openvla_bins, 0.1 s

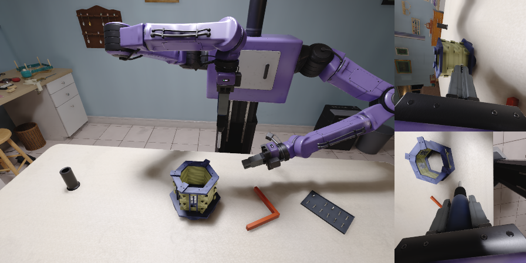R 82 -78 615, -1 83 55, 8 -55 83, 35. L 186 125 719, -93 34 12, 34 75 57, 2. Base. Camera 620, 1 -83 -56

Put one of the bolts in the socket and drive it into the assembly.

128 128 128 128 128 128 67 122 125 128 152 117 129 9 128 128 128
